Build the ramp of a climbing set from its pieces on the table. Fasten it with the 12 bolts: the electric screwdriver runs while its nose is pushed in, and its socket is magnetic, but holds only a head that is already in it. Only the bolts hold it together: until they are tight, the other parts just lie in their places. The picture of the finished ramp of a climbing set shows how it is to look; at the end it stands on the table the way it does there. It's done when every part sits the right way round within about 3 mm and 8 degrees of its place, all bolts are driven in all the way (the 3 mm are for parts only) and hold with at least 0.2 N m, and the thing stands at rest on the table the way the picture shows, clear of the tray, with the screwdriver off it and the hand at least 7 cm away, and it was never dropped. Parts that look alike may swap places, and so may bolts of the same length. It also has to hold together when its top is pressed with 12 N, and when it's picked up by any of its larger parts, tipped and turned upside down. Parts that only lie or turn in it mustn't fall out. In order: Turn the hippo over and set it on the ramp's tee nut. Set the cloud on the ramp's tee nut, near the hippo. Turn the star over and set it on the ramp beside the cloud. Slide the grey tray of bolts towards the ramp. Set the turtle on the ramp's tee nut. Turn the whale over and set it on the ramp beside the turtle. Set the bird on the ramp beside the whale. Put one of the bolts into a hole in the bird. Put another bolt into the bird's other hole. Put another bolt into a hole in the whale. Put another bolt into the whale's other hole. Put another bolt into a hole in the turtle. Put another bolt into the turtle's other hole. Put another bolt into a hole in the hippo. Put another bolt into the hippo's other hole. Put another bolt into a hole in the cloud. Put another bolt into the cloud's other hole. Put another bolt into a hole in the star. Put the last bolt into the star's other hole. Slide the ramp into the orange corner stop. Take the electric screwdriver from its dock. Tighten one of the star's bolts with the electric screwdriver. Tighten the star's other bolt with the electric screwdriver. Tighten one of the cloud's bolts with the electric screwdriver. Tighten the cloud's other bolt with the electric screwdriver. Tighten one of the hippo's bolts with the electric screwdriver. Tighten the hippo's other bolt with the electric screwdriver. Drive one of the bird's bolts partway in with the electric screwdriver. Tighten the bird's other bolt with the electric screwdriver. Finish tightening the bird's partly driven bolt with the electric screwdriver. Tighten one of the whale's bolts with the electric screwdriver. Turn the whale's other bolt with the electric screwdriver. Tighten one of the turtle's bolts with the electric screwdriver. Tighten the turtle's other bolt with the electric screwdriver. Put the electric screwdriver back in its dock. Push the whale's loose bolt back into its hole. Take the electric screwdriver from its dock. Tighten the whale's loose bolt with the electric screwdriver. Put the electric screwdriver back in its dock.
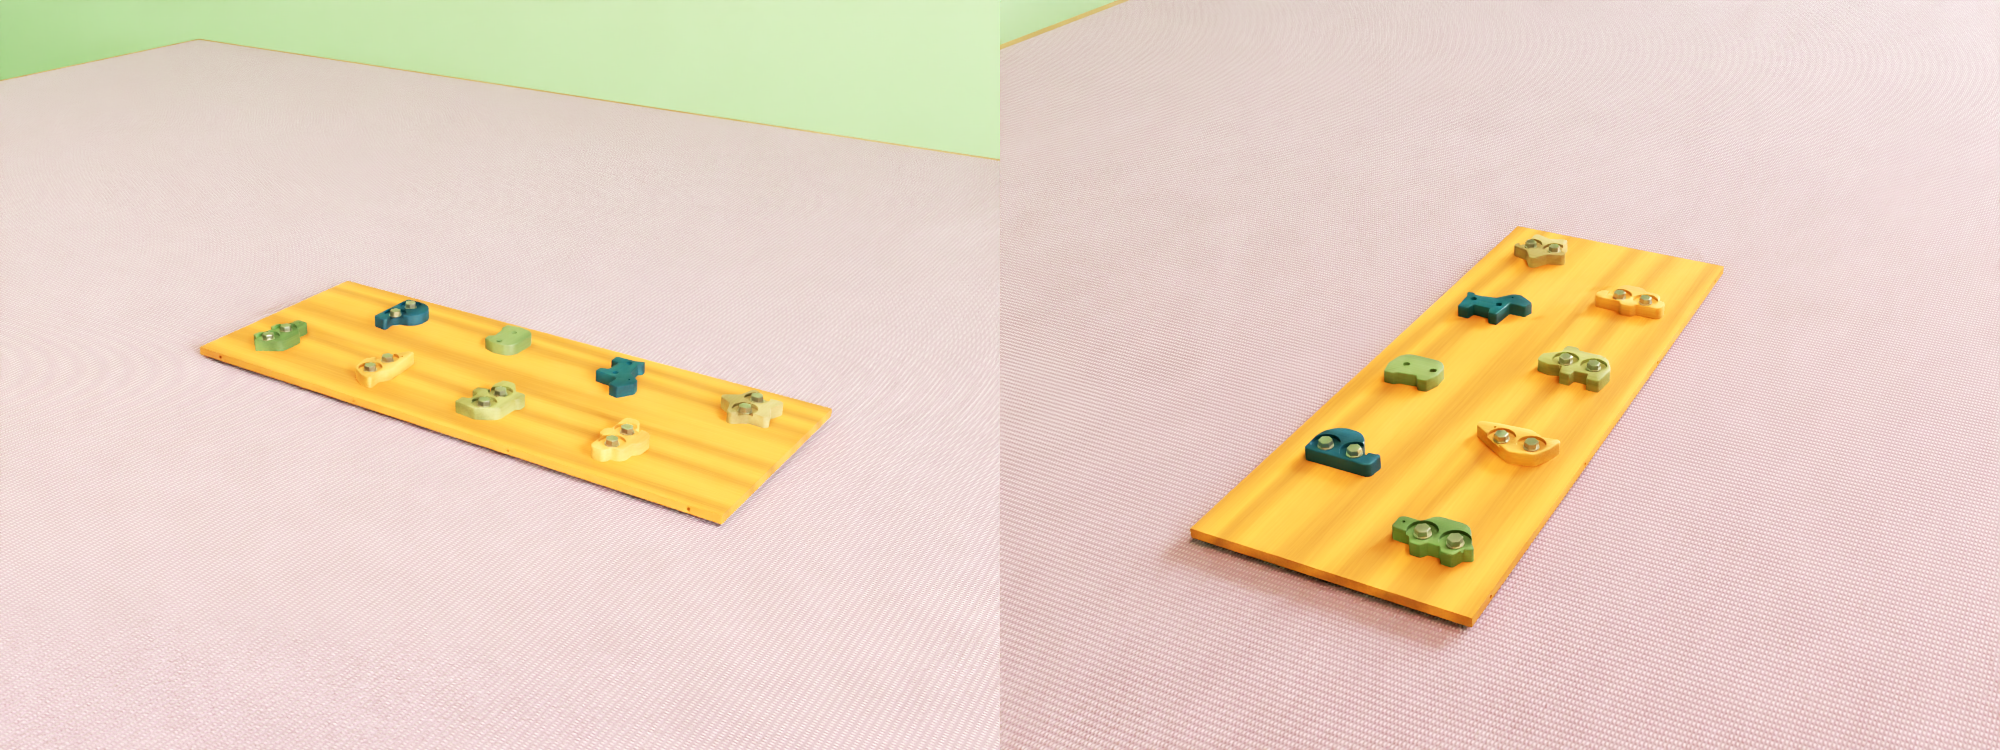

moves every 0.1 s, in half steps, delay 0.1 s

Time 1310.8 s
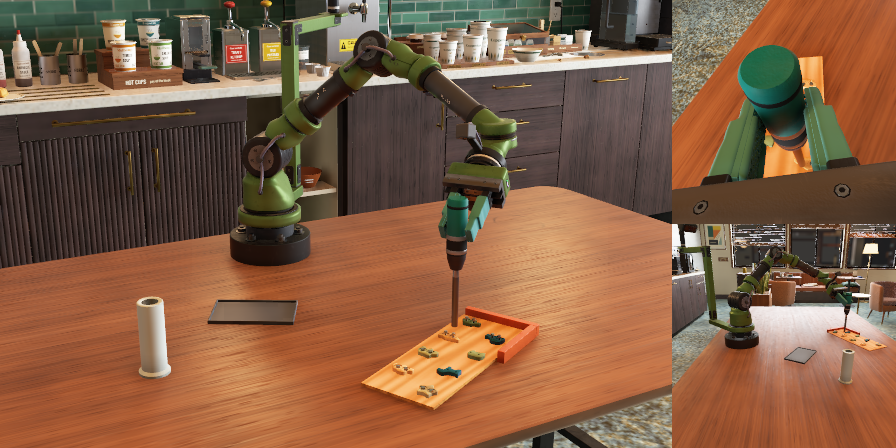C518 R546606565461553424411501546032e519546662

hold
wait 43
R501500498
R500504496
R498506495
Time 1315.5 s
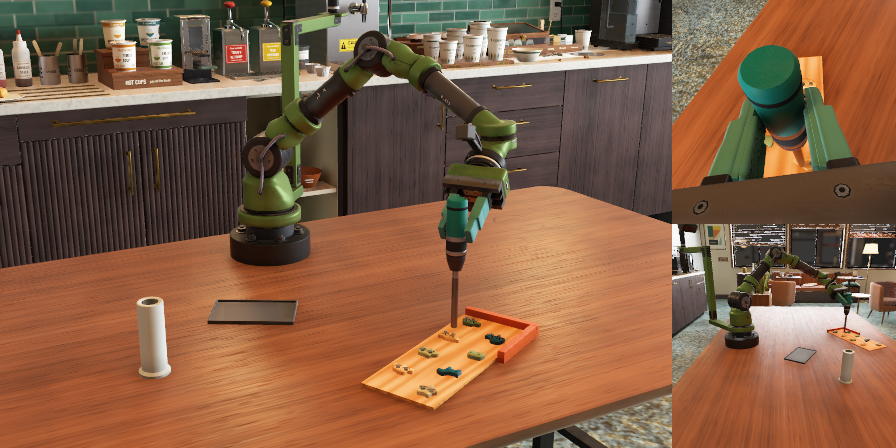C518 R546606565461553424411501546032e519547661

R499508497
R500508500
R500506500
R500506500
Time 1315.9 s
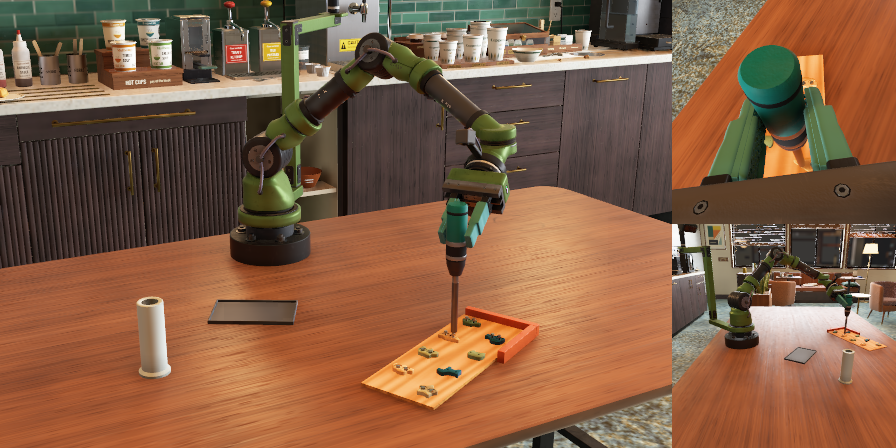C518 R546608565461553424411501546032e520548661

R499508502
R499512502502500501500
R499516502
R499516502
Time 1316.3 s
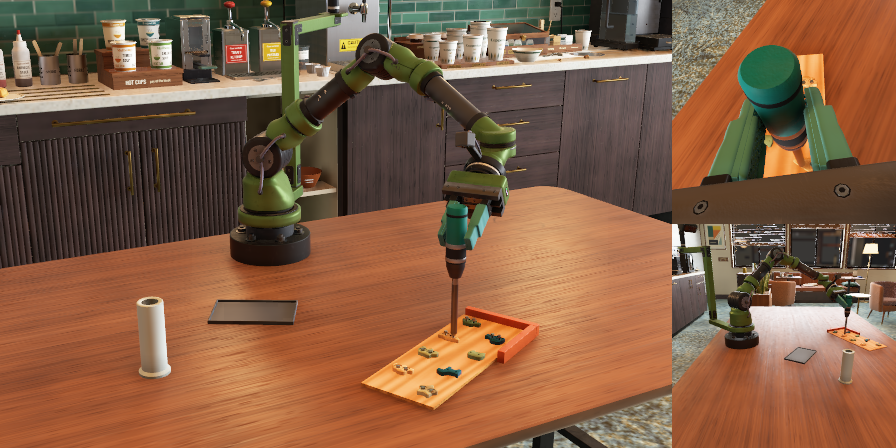C518 R546609565461553424411501546032e520548661

hold
hold
hold
hold
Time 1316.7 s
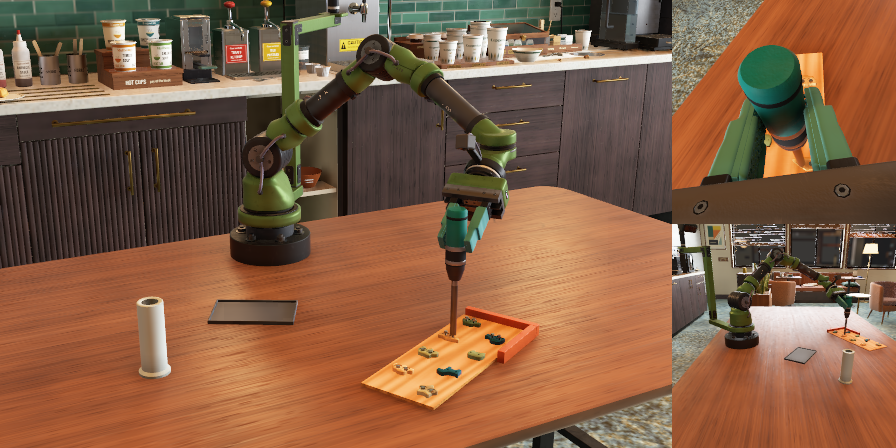C518 R546610565461552424411500546032e520548661

hold
hold
hold
hold
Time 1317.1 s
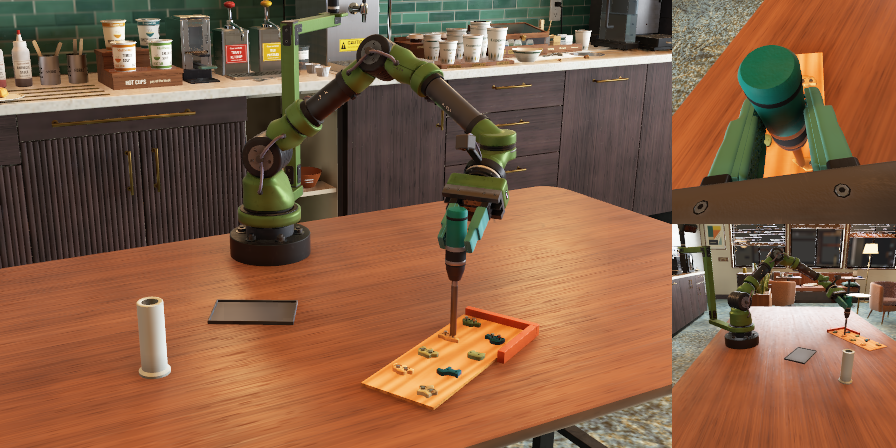C518 R546610565461552424411500546032e520548661

hold
hold
hold
hold
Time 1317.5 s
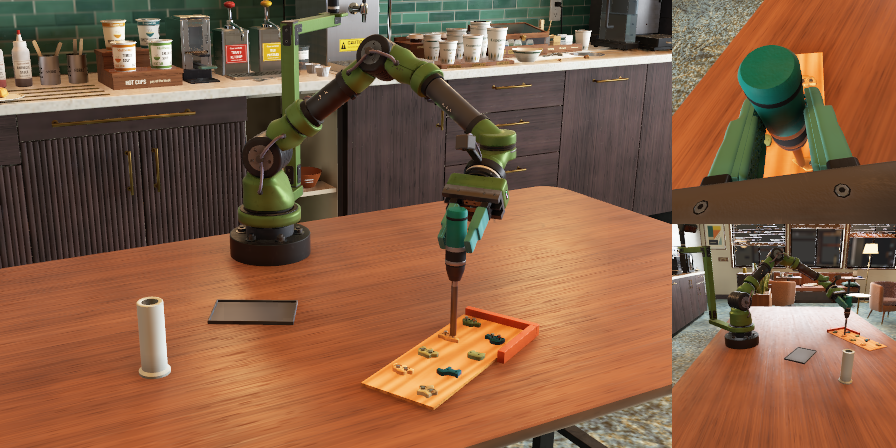C518 R546610565461552424411500546032e520548661

hold
hold
hold
hold
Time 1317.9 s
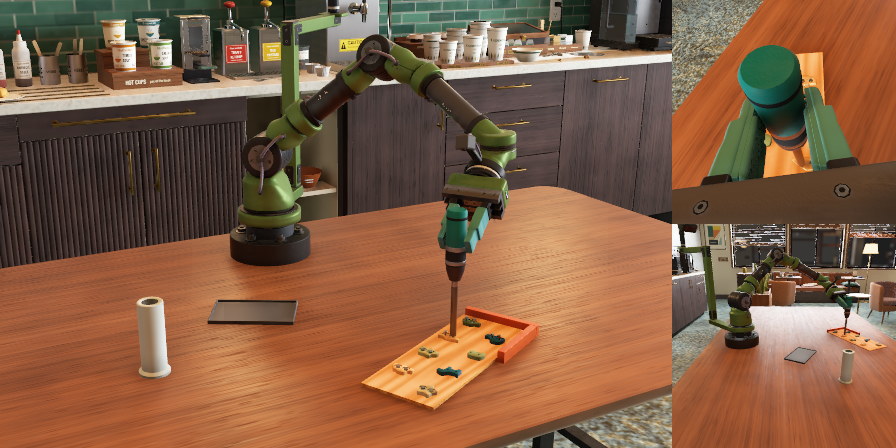C518 R546610565461552424411500546032e520548661

hold
R499504502
R500498500
R500498500
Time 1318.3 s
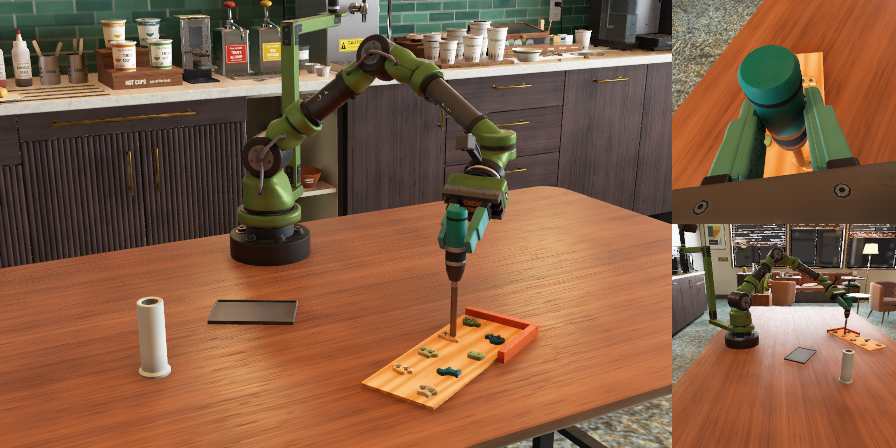C518 R546610565461553424411500546032e520548661

R500500500501500498500
hold
hold
hold
